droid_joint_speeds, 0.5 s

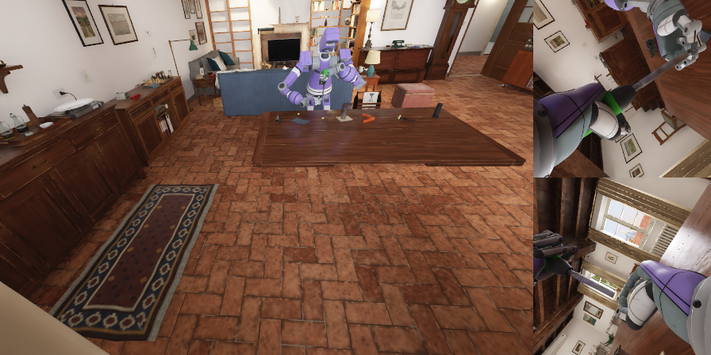R joints 61 46 -65 100 70 30 75, 539 -45 953, 20 94 26, 97 -23 8, 0, tips 18 41 106, 19 53 107, 6 45 63, -10 43 57. L joints 88 23 -48 111 47 -50 -72, 597 -72 1117, 95 -26 -15, 29 95 14, 0, tips 17 -39 124, 18 -46 124, 6 -40 74, -10 -39 71. Torso joints 393. Base. Camera 2536 -361 1571, -80 -9 -59, -7 100 -5

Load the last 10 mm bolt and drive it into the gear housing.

[0.03, 0.01, -0.01, 0.01, -0.03, -0.01, 0.06, 1.00, 0.000, 0.000, 0.000, 0.000, 0.000, 0.000, 0.000, 0.000, 0.000, 0.000, 0.000, 0.000, 0.00, 0.00, 0.00, 0.00, 0.00, 0.00, 0.00, 1.00, 0.000, 0.000, 0.000, 0.000, 0.000, 0.000, 0.000, 0.000, 0.000, 0.000, 0.000, 0.000, 0.000, 0.000, 0.000, 0.000]
